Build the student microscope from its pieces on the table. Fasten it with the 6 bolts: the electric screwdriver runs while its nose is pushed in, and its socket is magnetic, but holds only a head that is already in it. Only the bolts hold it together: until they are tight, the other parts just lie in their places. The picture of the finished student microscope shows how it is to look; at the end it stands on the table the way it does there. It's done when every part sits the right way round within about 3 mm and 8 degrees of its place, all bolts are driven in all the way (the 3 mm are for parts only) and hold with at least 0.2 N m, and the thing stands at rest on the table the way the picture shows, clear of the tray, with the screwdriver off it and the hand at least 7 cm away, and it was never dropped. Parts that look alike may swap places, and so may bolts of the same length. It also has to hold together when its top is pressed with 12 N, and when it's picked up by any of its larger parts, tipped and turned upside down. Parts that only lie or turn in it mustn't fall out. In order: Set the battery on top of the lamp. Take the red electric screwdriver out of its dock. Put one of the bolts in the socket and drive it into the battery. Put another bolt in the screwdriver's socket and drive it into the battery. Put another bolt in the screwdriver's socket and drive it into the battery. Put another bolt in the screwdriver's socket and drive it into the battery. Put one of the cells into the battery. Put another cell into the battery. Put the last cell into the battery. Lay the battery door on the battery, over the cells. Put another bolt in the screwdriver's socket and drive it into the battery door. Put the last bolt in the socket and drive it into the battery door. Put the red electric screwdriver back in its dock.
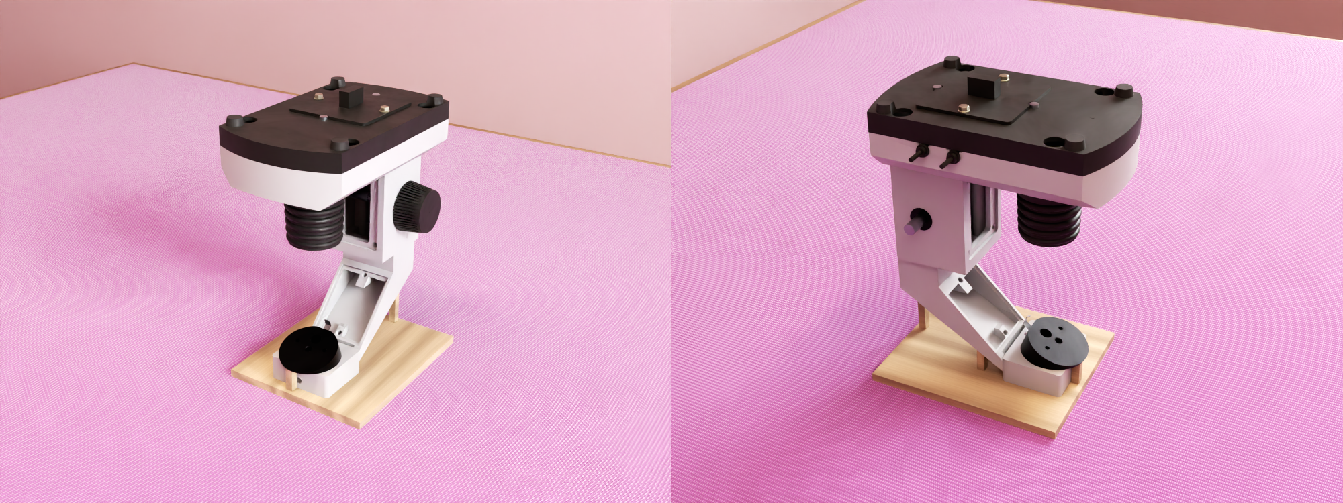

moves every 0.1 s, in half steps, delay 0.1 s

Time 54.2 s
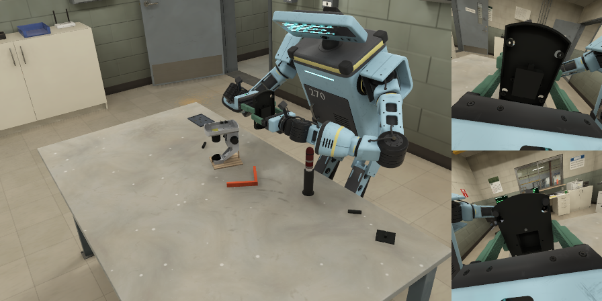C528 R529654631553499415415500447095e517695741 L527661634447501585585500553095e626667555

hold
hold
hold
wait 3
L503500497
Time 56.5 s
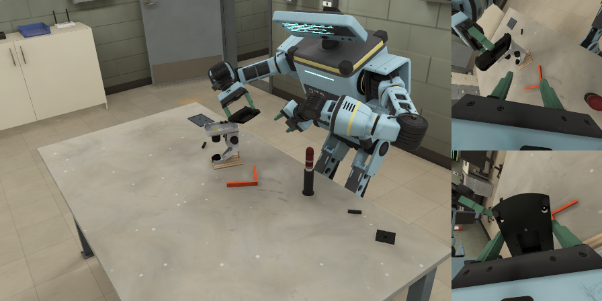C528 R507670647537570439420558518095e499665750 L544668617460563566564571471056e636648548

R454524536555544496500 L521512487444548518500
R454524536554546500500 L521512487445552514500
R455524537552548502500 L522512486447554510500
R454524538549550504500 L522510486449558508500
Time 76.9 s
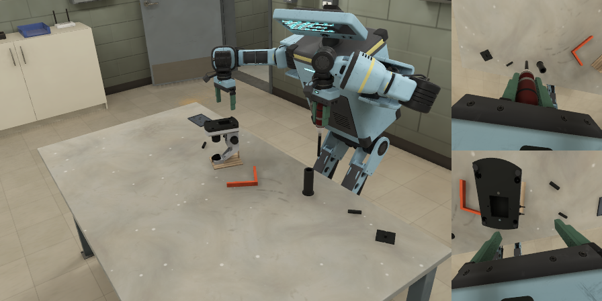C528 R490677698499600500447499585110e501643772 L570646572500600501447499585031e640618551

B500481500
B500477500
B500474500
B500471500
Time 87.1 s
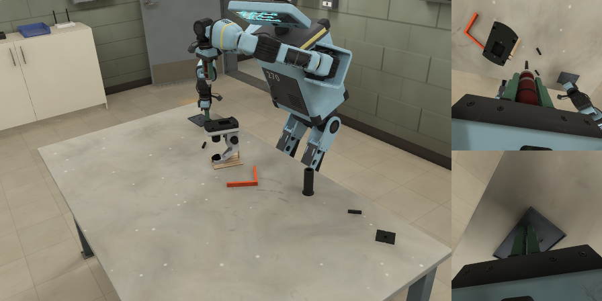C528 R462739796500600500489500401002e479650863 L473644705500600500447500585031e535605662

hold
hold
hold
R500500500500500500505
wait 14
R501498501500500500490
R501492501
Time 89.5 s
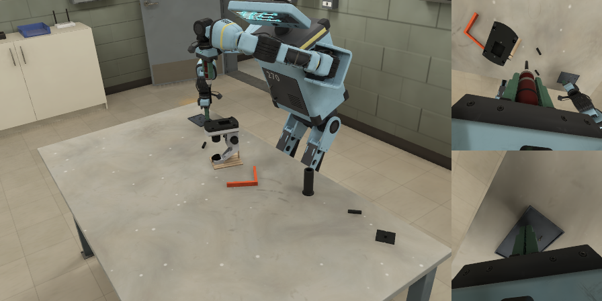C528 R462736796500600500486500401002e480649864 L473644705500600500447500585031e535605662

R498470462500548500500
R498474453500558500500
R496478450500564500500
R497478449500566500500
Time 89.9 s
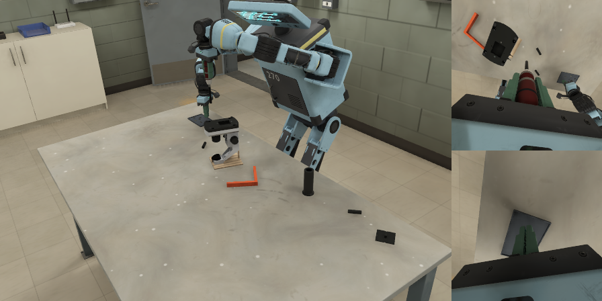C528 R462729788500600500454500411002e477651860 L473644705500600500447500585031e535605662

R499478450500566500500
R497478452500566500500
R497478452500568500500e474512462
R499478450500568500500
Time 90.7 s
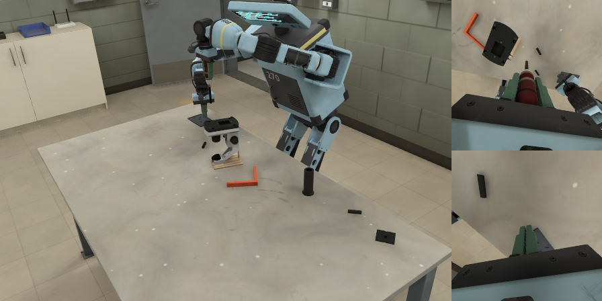C528 R460720767500600500401500490002e466658843 L473644705500600500447500585031e535605662

R500480446489568491500
R502480445484566485500
R502478442477566477500e496502490
R502476442475566472500
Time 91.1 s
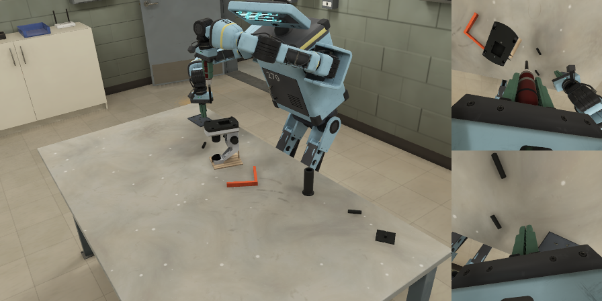C528 R460715755506600492408509538002e464661836 L473644705500600500447500585031e535605662

R502474442475564466500
R505474442477562462500
R503474441480562459500
R503474441481560455500
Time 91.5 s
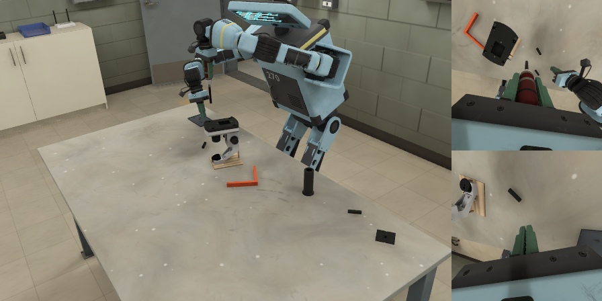C528 R461710743520593469441537572002e464663836 L473644705500600500447500585031e535605662

R503472444483558451500
R504472445486554448500
R509470447489552446500
R514468447489548443500
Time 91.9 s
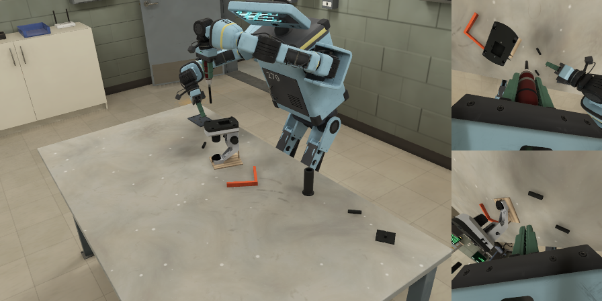C528 R462704730533578447493558581002e464667834 L473644705500600500447500585031e535605662

R521468449491544439500e506518492
R524468452494542436500
R527466455494538433500
R528466456495532432500
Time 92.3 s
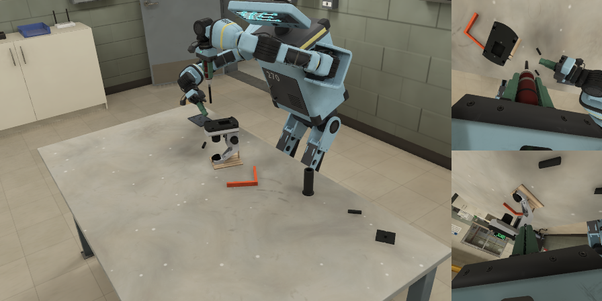C528 R466696719543557430546553571002e465671831 L473644705500600500447500585031e535605662

R525462456497528430500
R525464459498524432500
R522468464498520440500
R517478474497512454500
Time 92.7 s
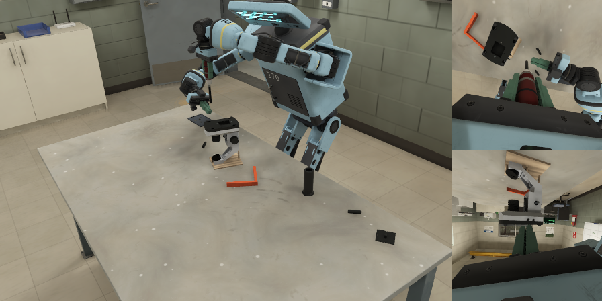C528 R471689710549531419580521556002e468677828 L473644705500600500447500585031e535605662

R512486484499506469500
R503492492499504484500
hold
hold
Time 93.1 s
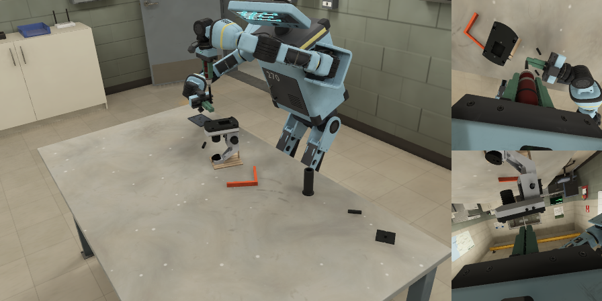C528 R474685706550518415586500550002e469681826 L473644705500600500447500585031e535605662

hold
R501500501500500500500
hold
R500500500
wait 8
L500500500
L501504501
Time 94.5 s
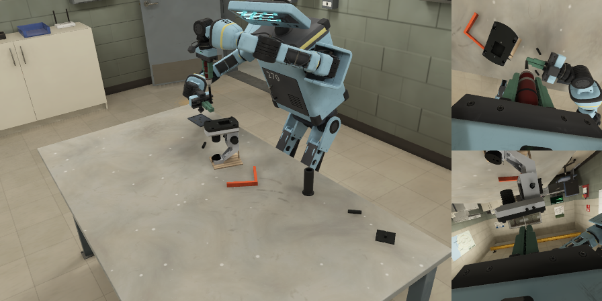C528 R474685706549518415586500550002e469681826 L473644705500600500447500585031e535605662

L503508500
L503508500
L501508501
L501508501
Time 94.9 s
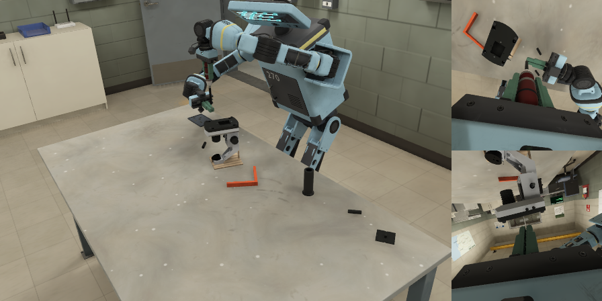C528 R474685706549518415586500550002e469681826 L473645705500600500447500585031e535606662

L501508501
L501508501
L500508500
L500508500
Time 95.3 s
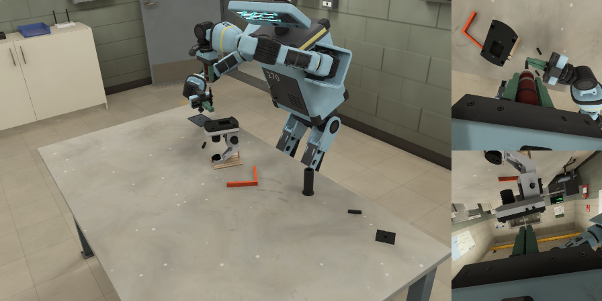C528 R474685706549518415586500550002e469681826 L473648706500600500447500585031e535607661

L501508499
L501508499
L500508500
L500498500
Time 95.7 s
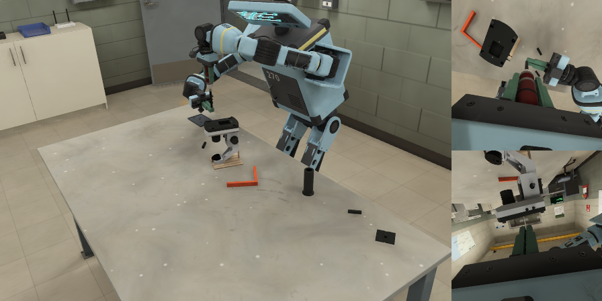C528 R474686706549518415586500550002e469681826 L473649706500600500447500585031e535608660

hold
hold
hold
hold
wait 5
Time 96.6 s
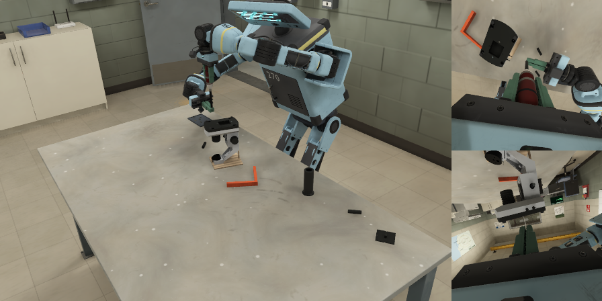C528 R474685706549518415586500550002e469681826 L473649706500600500447500585031e535608661

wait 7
L499500499
hold
L500500497
L504500499
L503500500
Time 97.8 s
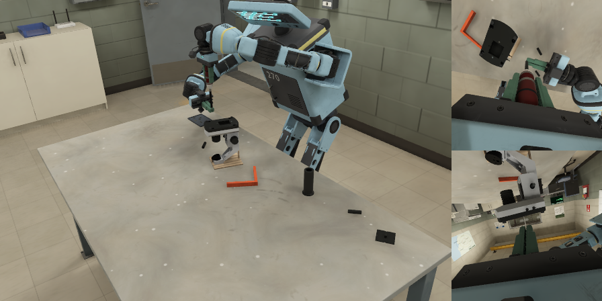C528 R474685706549518415586500550002e469681826 L473649705500600501447499585031e535608660

L500500503
L497500503
L496500501500498500500
L497500500500476500500
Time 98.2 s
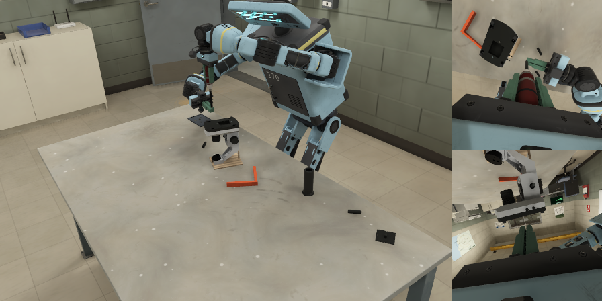C528 R474685706549518415586500550002e469681826 L473649706500600500447500585031e535608661

L501502499500450500500
L503502500500434503500
L503500500500430503500
L500498500500430500500
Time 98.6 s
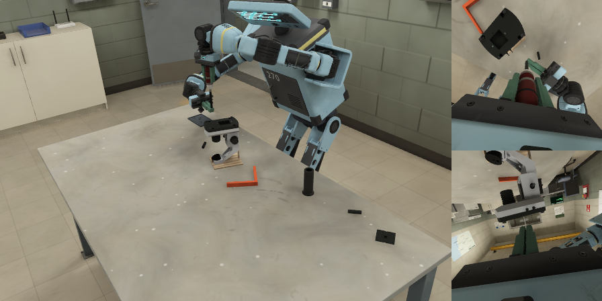C528 R474685706549518415586500550001e469681826 L473650706500600500419500559031e535607661

L500498500500430500500
L500498500500430500500e505484503
L500498500500430500500
L500498500500430500500
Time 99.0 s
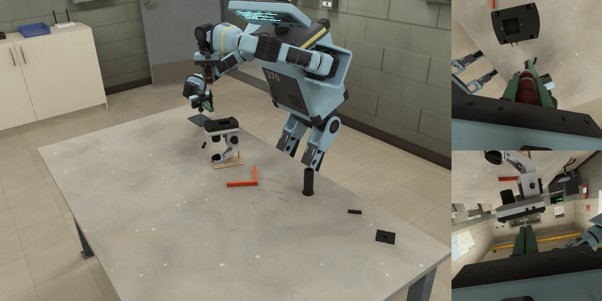C528 R474685706549518415586500550001e469681826 L473650706500600500401500511031e536605661

L500500500499432501500
L500498500
L500500500500498503500
L500500500501510501500
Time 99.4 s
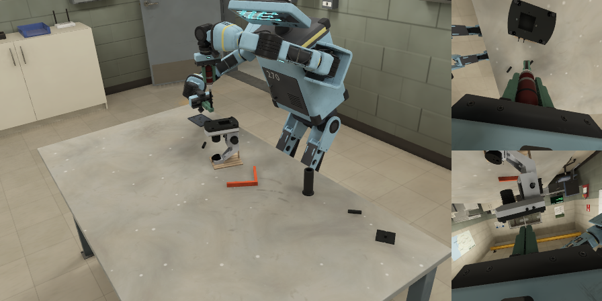C528 R474685706549518415586500550001e470681826 L474650706500600500403500475031e536602662

L499500499500506500500
hold
L500500500
hold
hold
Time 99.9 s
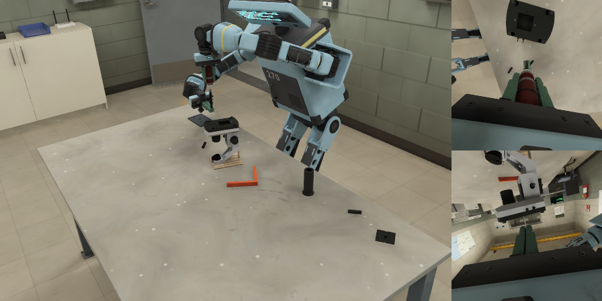C528 R474685706549518415586500550001e470681826 L474650706500600500402500479031e536603661

hold
L500498500
L500496500
L500494500
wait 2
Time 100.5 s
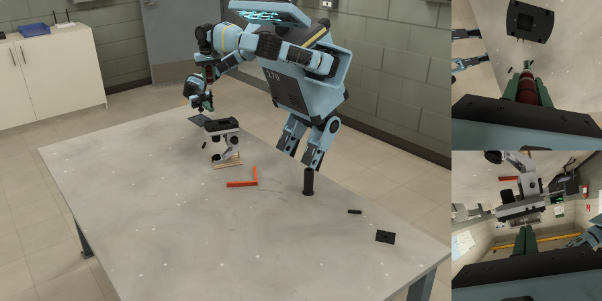C528 R474685706549518415586500550001e470681826 L474650706500600500402500479031e536603661

hold
hold
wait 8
R500502500500500500515
R500502500500500500512
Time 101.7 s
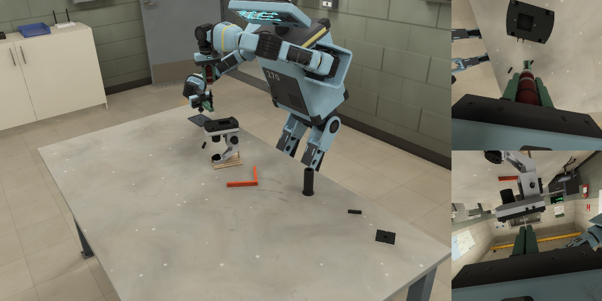C528 R474685706549518415586500550002e470681826 L474650706500600500402500479031e536603662

hold
hold
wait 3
R500500503 L500496500
R498500504
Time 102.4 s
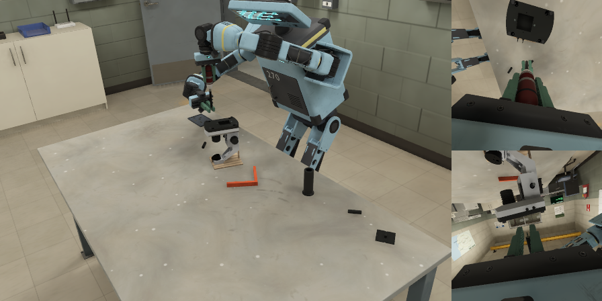C528 R474685706549518415586500550014e470681826 L473649706500600500402500479031e536603662

R495498512501500501500 L500490494500504500500
R490496519503500506500 L501484486500512500500
R492494518502502517500 L501484465500528500500
R501496510505502530540 L502488442500544500500
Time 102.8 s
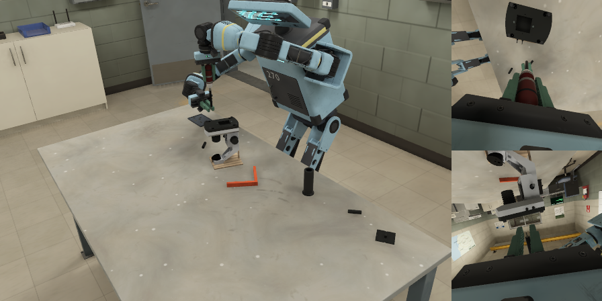C528 R473685708549519415587501550014e470680828 L473648704500600500401500483031e537602661

R516500491510502544540 L502494418500560500500
R528502475512502559540 L501500402500572500500
R534502467515500565540 L503502395500578500500e528516451
R536500465517498568540 L503502398500580500500
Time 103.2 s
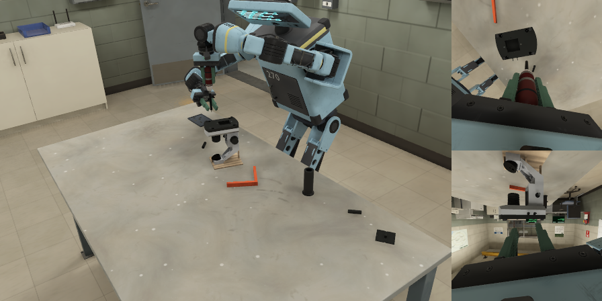C528 R475685707539538416583526550043e465672829 L474646688500600500403500525031e541605652

R536500465520494568540 L504510411500578500500
R536498465525490567538 L501520429500572500500
R534498467529488565500 L500528455500556500500
R533498468530486564500 L501526477500540500500
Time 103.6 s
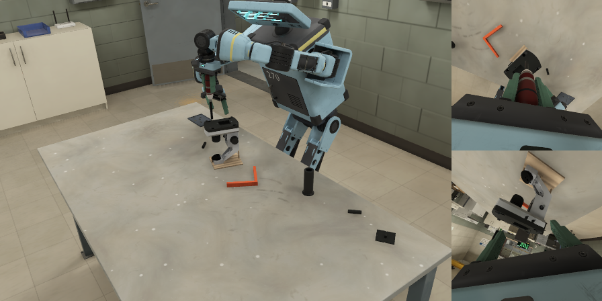C528 R484685699517564425560554559101e458664815 L474649669500600501432499573031e546610644

R533498471535482560500e487442375 L500516492499522501500
R536498471538480557500
R536496471541478555500 L501498501
R536496471544476549500 L501498501500500500500
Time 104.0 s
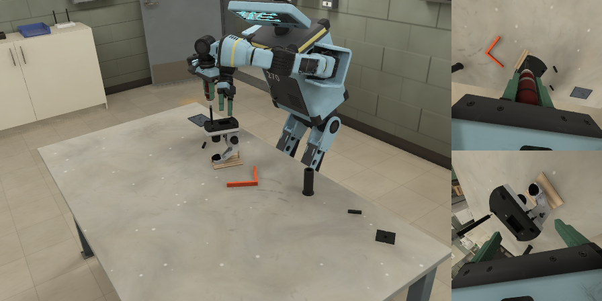C528 R491685693491582444525556579110e456652788 L474653666500600500447500585031e546613641

R535496474547476547500e544426372
R537494475550476544500
R534496475547476538500
R528502477542480529500
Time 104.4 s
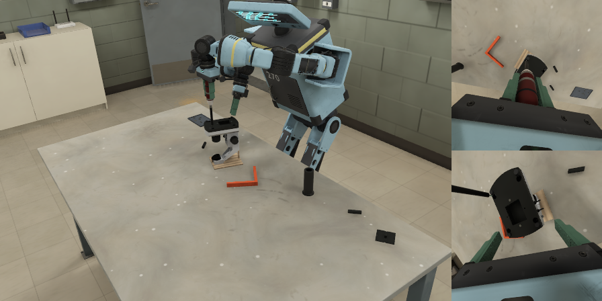C528 R498684687468590470493529595110e465637761 L474653666500600500447500585031e546613641

R514512482533486522500
R499522487522490513500
R491524492511494506500
R490522498
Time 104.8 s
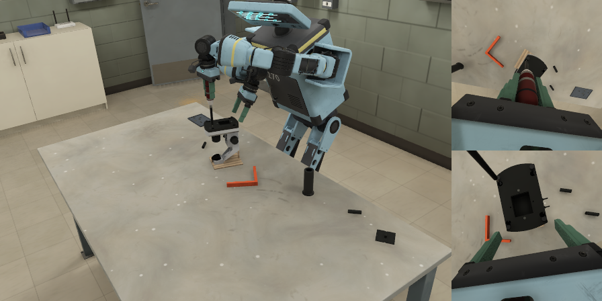C528 R502686683455588489479502598110e476633747 L474653666500600500447500585031e546613641

R494512500
hold
hold
hold
hold
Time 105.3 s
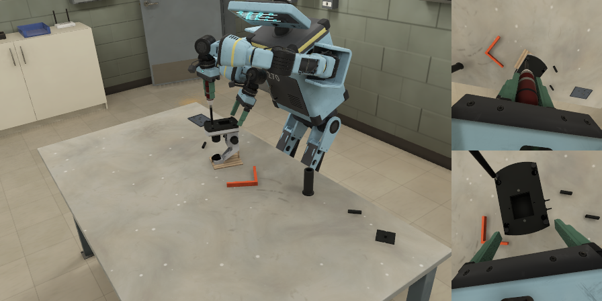C528 R500689682454588489478500597110e476635746 L474653666500600500447500585031e546613641

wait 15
R499502499
R496506498501500499500
R493512498e500500500
R490518498
R489520497
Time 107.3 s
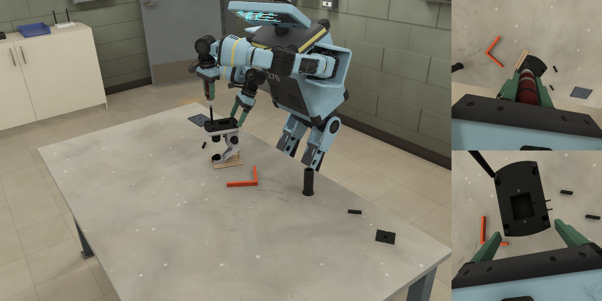C528 R499691682454588490478500598110e476635747 L474653666500600500447500585031e546613641

R489522497
R492516497
R496508498
hold
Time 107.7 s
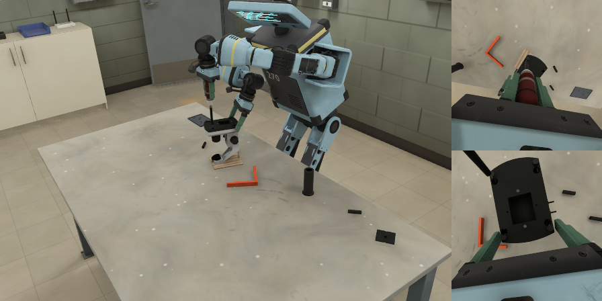C528 R497695681454588490478500598110e475637747 L474653666500600500447500585031e546613641

R500502500
R500500500500500500493
hold
R500500500500500500493
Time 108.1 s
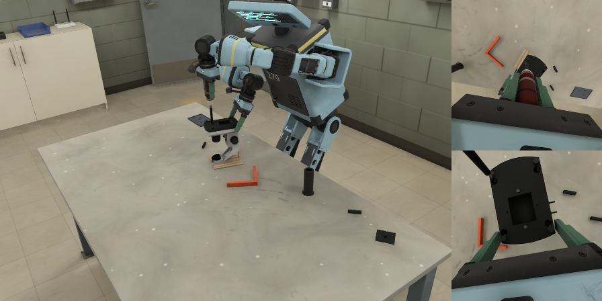C528 R497695681454588490478500598103e475637747 L474653666500600500447500585031e546613641

hold
R500500500500500500496
hold
R501500499500500500493
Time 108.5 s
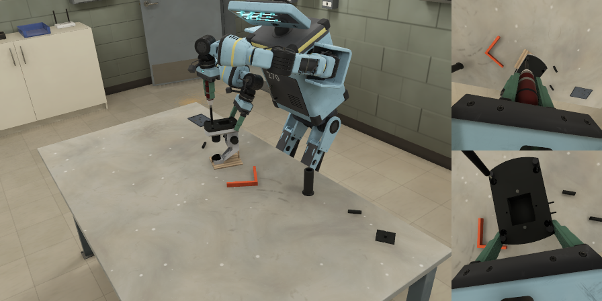C528 R497695681454588490478499598096e475637747 L474653666500600500447500585031e546613641

hold
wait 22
L501502499
L503506500
L503510500
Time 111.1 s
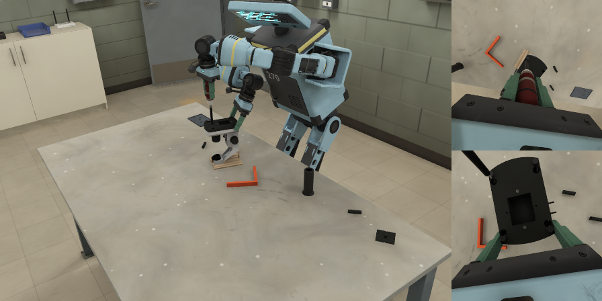C528 R497695681454588490478499598096e475637747 L474653666499600500447500585031e546613641

L503510500
L501510499
L501510499
L501510499
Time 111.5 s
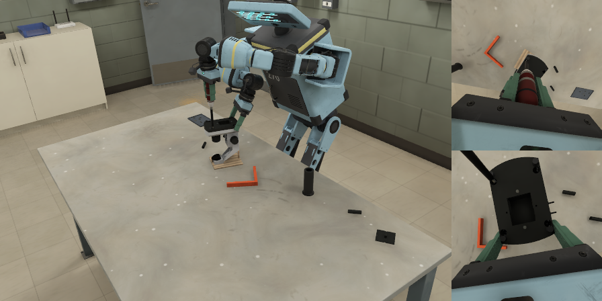C528 R497695681454588490478499598096e475637747 L475655666499600500447500585031e547614641

L500510500
L500510500
L500508500
L500508500
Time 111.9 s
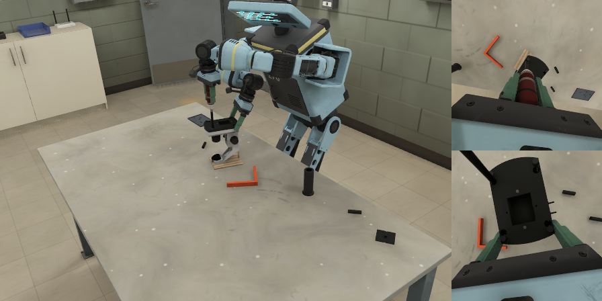C528 R497695681454588490478499598096e475637747 L475658666500600500447500585031e547615640

L501508501e501498499
L503506500
R500500500 L500498500
hold
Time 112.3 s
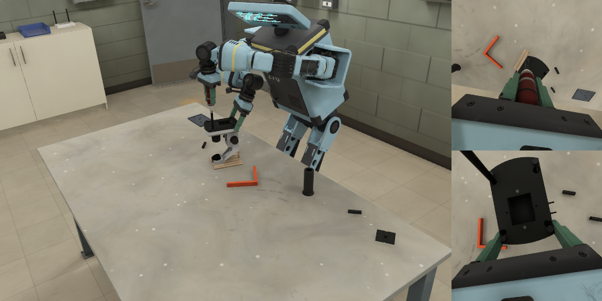C528 R497695681454588490478499598096e475638747 L475659666499600500447500585031e547615640

L500500500
hold
hold
hold
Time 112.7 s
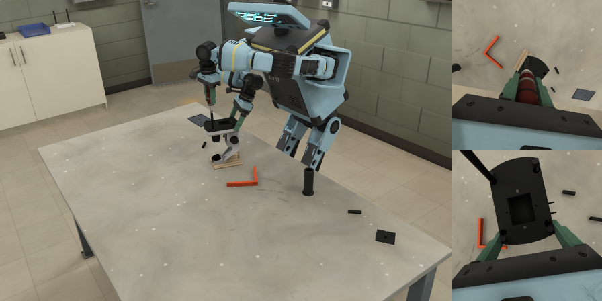C528 R497695681454588490478499598096e475638747 L475659666499600500447500585031e547615640

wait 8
L500502500
L500506500
L500510500
L500514500
L500514500
hold
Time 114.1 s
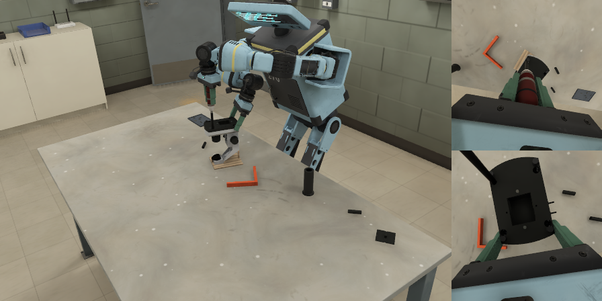C528 R497695681454588490478499598096e475638747 L475660666499600500447500585031e547616640

hold
L500510500
L500512500
hold
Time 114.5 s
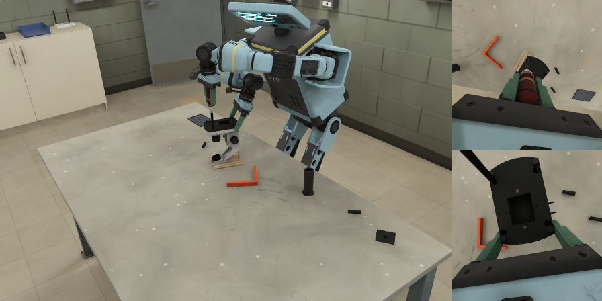C528 R497695681454588490478499598096e475638747 L475660666499600500447500585031e547616640

hold
hold
hold
L500512500
